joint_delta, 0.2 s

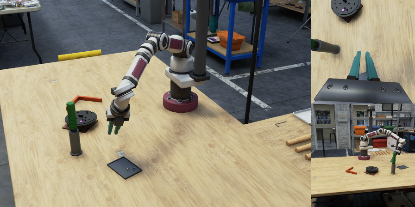R joints -42 62 56 -53 96 -59, 417 243 845, 6 -48 -87, -98 13 -14, 14. Camera 764 1471 1605, -35 -82 -45, -92 40 -1

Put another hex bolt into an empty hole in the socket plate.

R497520437588481533500
